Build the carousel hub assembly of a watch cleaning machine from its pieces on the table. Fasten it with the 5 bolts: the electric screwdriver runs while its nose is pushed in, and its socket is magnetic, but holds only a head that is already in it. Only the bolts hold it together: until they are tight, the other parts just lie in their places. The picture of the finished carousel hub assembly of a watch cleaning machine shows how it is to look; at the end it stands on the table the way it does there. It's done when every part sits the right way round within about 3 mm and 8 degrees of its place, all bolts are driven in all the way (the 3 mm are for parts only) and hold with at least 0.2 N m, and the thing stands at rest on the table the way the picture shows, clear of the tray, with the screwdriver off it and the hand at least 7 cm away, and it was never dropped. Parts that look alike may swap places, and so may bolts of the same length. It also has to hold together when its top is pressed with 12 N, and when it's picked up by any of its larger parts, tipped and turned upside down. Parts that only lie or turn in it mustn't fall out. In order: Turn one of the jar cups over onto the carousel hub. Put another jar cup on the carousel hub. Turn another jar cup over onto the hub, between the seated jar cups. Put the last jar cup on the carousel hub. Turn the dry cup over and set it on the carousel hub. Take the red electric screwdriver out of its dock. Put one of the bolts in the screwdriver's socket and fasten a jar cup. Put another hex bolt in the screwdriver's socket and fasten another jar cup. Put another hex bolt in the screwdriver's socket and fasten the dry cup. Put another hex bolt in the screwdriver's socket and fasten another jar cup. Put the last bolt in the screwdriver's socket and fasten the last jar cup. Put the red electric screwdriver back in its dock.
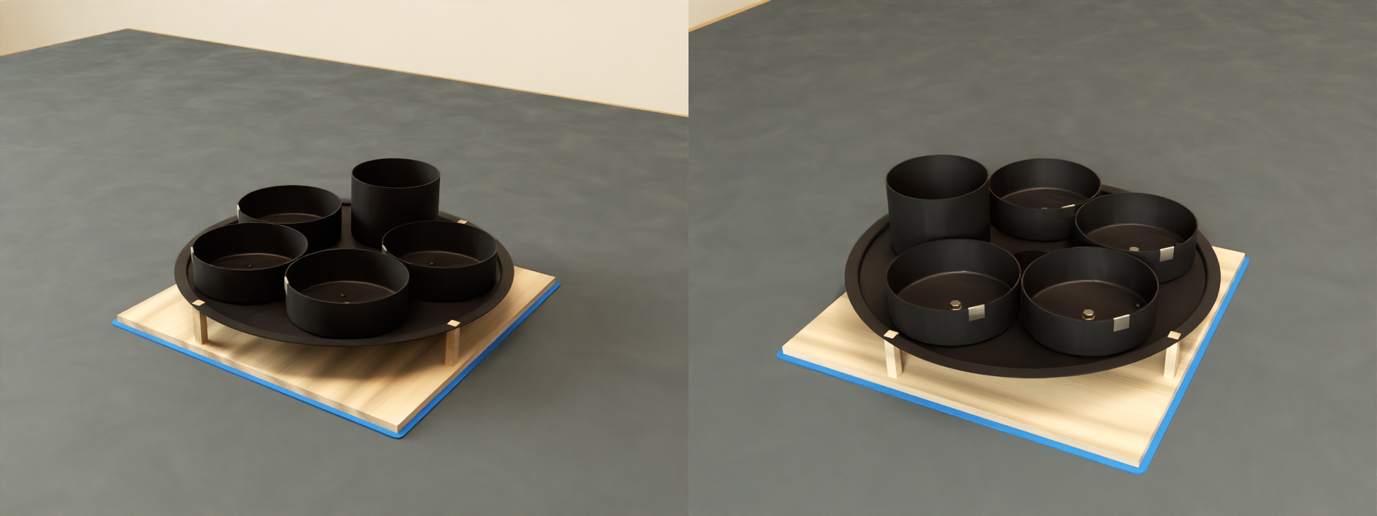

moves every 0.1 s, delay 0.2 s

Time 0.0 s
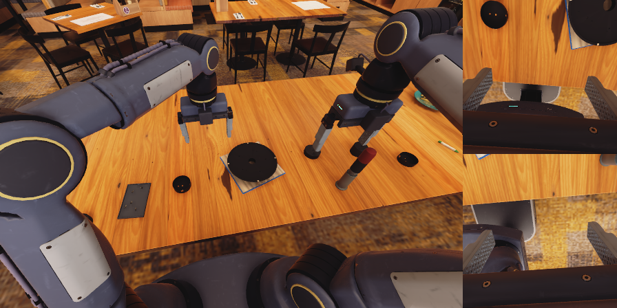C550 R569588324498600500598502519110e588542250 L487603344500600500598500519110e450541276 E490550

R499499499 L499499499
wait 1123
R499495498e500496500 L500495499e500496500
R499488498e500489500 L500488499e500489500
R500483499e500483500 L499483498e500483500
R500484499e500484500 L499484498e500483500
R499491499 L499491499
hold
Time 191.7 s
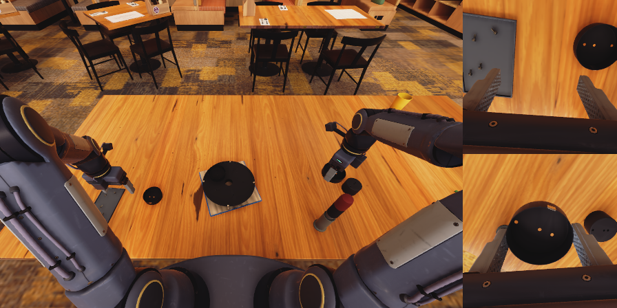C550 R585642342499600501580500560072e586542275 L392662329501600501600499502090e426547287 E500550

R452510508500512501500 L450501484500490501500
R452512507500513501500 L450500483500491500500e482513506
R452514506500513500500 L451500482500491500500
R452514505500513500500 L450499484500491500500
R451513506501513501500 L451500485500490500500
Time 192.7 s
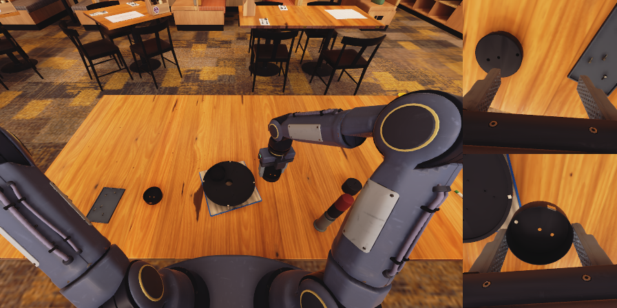C550 R536655349500600500598500519072e564547297 L343663313501600501594499534090e403565290 E500550

R467515505500509501500 L483510493500497501500
R476514504500506501500 L492508496501498501500
R484513502500504500500 L498507498
R491510501501503500500 L500505499
R497507500
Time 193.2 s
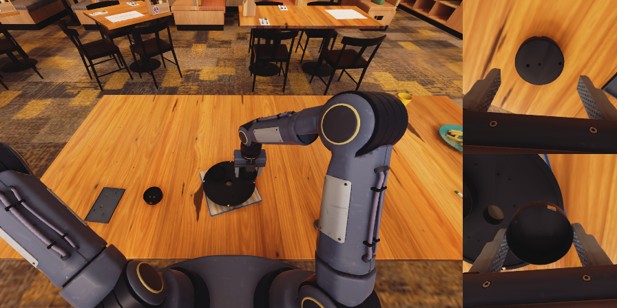C550 R518663352499600500600501503072e551553304 L332669310500600501592499540090e397572291 E500550

R501504500 L501499499
R502501499
hold
hold
hold
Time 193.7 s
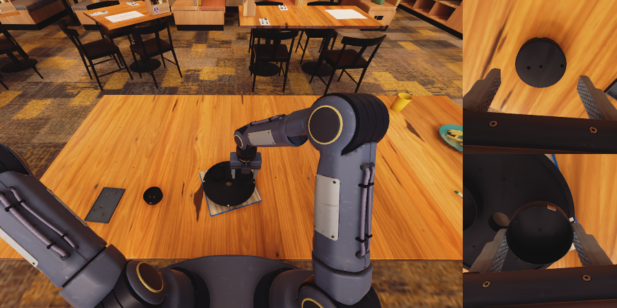C550 R517666352499600501600500501072e550554305 L332670310500600501592499540090e397572291 E500550

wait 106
R501500499 L501501500
R501501500 L501504500
R502502500500499500500 L501510500
R502503499 L500516500
R502506499500499500500 L501519499
R502509499 L502519499
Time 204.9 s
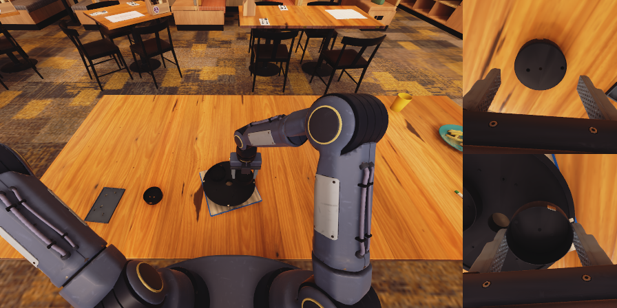C550 R517667352500600501600500502072e550554306 L332673310500600501592499540090e396575292 E500550

R502511499 L502516499500501500500
R501512499 L501512499
R501510499 L501508499
R501506499 L501505499500500500460
R501504500 L501503499500500500460
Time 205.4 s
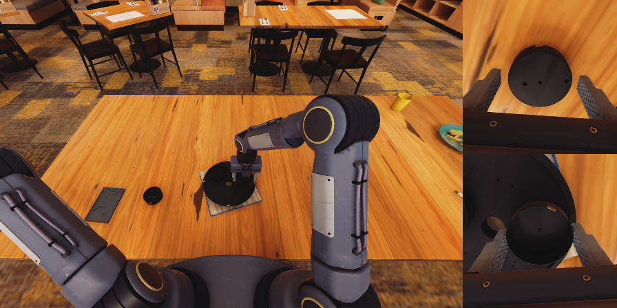C550 R517673352500600501600500502072e548557309 L332682310501600501592499539090e394579293 E500550

R501502502 L501500499500500501460
R500501501 L501499499500500501460
R499500498 L501498499500500500490
R499500497 L500499499500500500490
R501501496 L500499499500500500490
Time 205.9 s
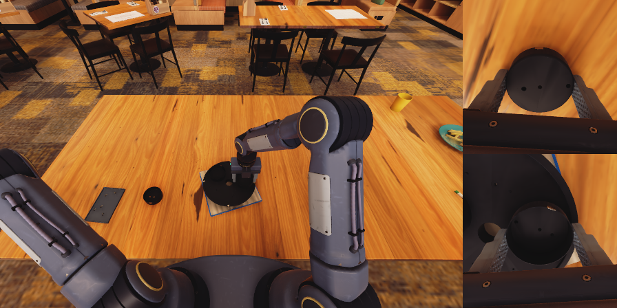C550 R517675353500600501600500502072e548558309 L332683310500600501592500539072e394579293 E500550

R503501497500500500500
R504502499
hold
R501501502
R501502502
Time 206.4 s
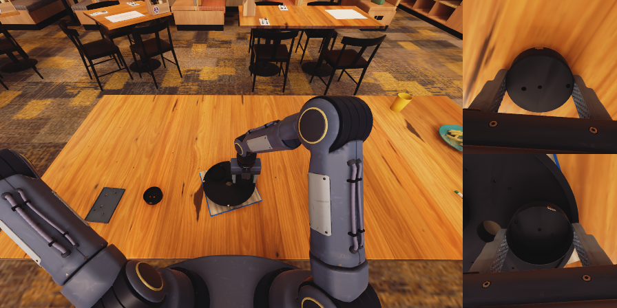C550 R517675352500600501600500502072e548558310 L332683310500600501592499539072e394580293 E500550

R501502501
R501502500
hold
hold
hold
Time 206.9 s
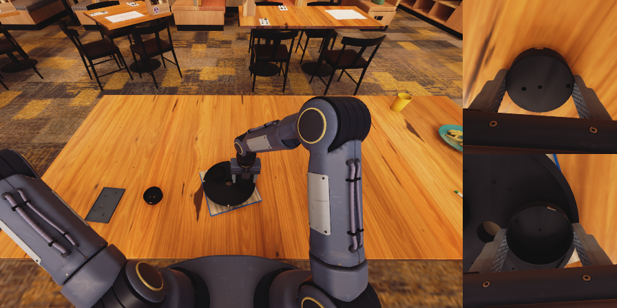C550 R517675352500600500600500502072e548558310 L332683310500600501592499539072e394580293 E500550

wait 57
R501501500
R501500500
R501499500500500500514
R501499500500500500507
hold
hold
hold
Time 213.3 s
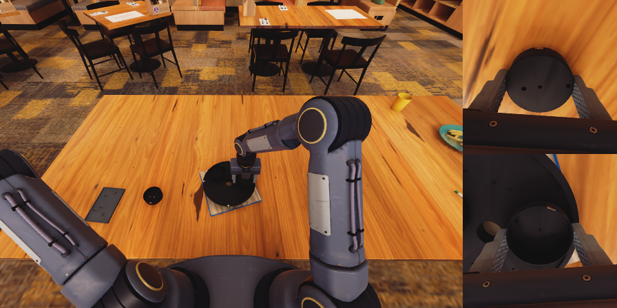C550 R517675352500600501600500502076e548558310 L332683310500600501592500539072e394580293 E500550

hold
R501500499
hold
R501499499 L501498500
R501497499 L501496500
R501495499 L501492499
R500494499 L502489499
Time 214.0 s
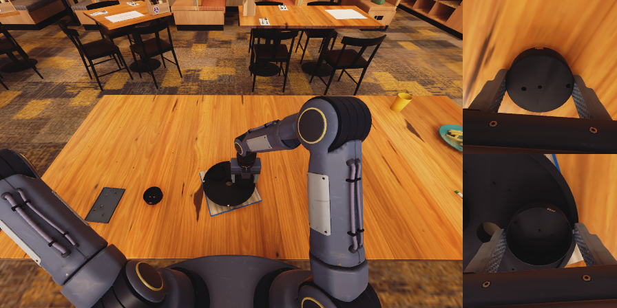C550 R518675352500600501600500502079e548558309 L332683310500600501592500539072e394579293 E500550

R501493499 L502486499
R501492500 L502482500e506493501
R501490499 L506479501500500498500
R501488499 L514479501500500496500
R501487499 L523479502500500495500
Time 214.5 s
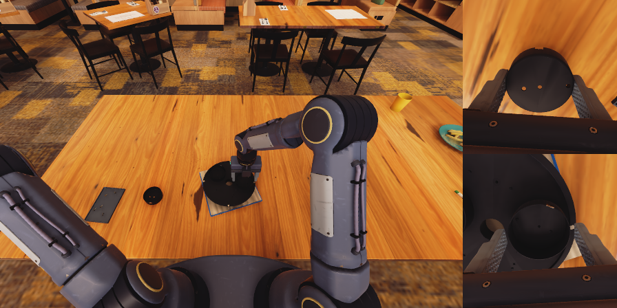C550 R517671352500600501600500502079e549556308 L333675310501600501592499539072e397575293 E500550

R501486499500499501500 L532480503500500493500
R501486499500498502517 L540480505500500490500
R501486498500497504500 L547480506500500488500
R500486497501496505500 L552481507500500487500
R500487497501495507500 L553485506500500486500
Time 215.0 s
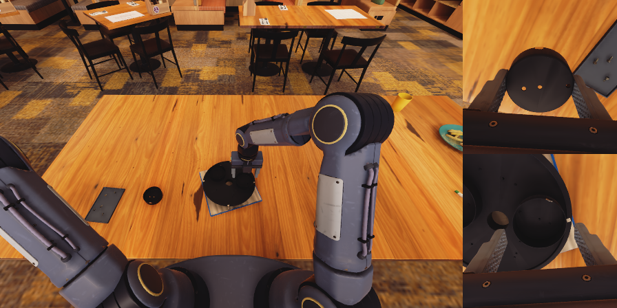C550 R517664352497600501600503505079e553553304 L351665313516599501591485539072e403565290 E500550

R499487497501494508500 L552489505500501486500
R499487496502492510500 L554491505500500486500
R499488495502491512500 L555492506500500486500e511490499
R499489495502490514500 L554493506500500486500
R499489495503489516500 L554493506501501486500
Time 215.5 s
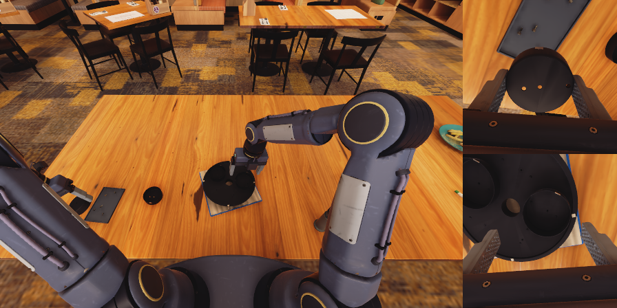C550 R517657351481598502597518518096e564550301 L378660317539592501585463539072e409557287 E500550

R499489493504489516500 L553492505501501486500
R499489493505489516500 L551490506500500486500
R499489493505488517500 L550488506500500486500
R500489494506489517500 L552486507500500486500
R500489493507489517500 L552485507500500487500
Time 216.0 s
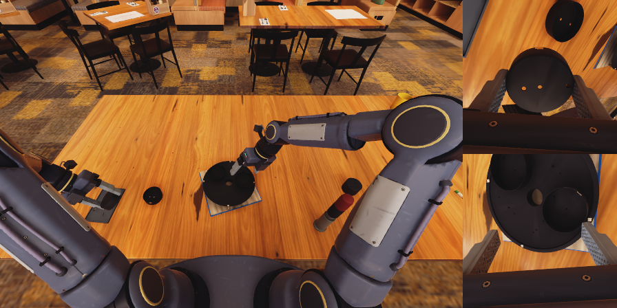C550 R516652348451587502580544541096e581552298 L408655321563578502572441538072e413554286 E500550

R499488493508489517500 L554485506501500486500
R499488493508490517500 L554487506501500486500
R499488493509490517500 L555487507500500486500
R500488493509491517500 L554487508500500487500e508499506
R500487494509491517500 L554487508501500486500
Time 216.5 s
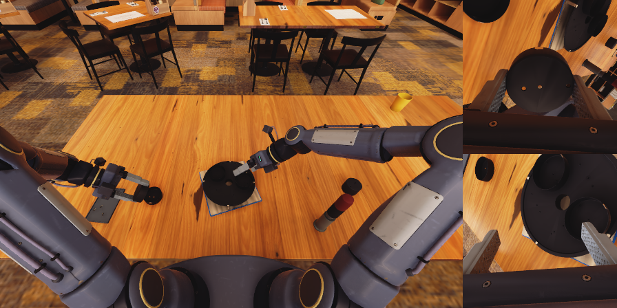C550 R515646345429570502558557559096e599560295 L433648325579562502557427537072e416551285 E500550

R500488493510492517500e535533496 L553488507501500486500
R500488493511493517500 L551488506500500487500
R502488493512494517500 L551487506500500487500
R502487493512494517500 L551485507501500486500
R501487493511495517500 L549485508501500486500
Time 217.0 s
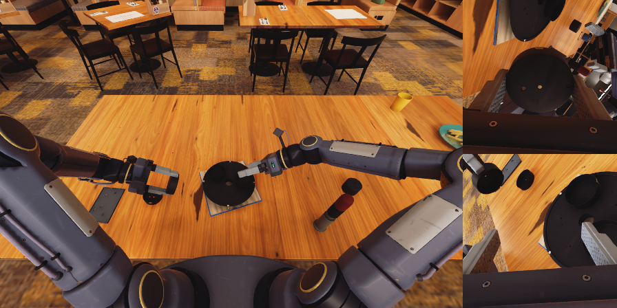C550 R515640342411545502530557576096e616576292 L461642330591541502538415537072e419552289 E500550

R500488494511495516500 L548486508501500486500
R500488494511496515500 L548486507500500486500
R500488494511497515500 L548485506500500486500
R499490495509498513500 L546486506501500487500e511510519
R497491495508498511500 L543487505501499488500
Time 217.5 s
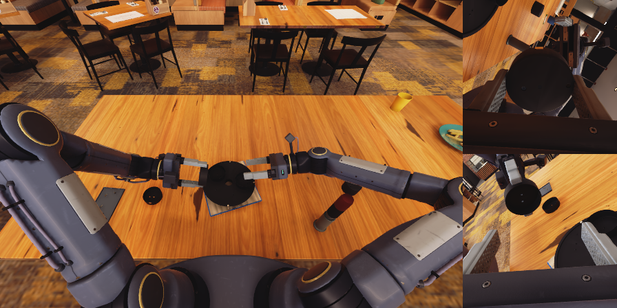C550 R515634339402518501509546588096e628597288 L487635335599517502515408536072e421556297 E500550

R496492496507498509500 L537489504500499490500
R495493496506499508500 L527491503500500493500
R491495497505499506500 L518494502501500495500
R487497497503500504500 L510496501501500497500
R485498498 L503498500
